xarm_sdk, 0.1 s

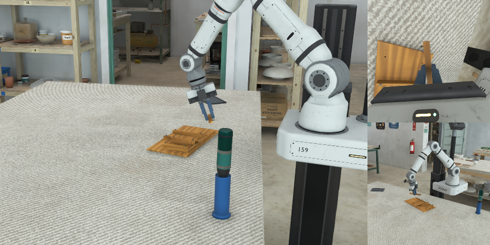R -120 -423 829, -4 35 -94, -32 88 34, 14. Base. Camera 1537 43 1335, -90 -31 -30, -33 94 1
arm.set_servo_cartesian([-120.2, -422.8, 828.7, 160.1, 4.3, -161.7])
arm.set_gripper_position(108)
base.move(0.0, 0.0, 0.0)

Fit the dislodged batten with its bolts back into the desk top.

arm.set_servo_cartesian([-115.3, -415.3, 820.5, 157.6, 2.0, -175.5])
arm.set_gripper_position(86)
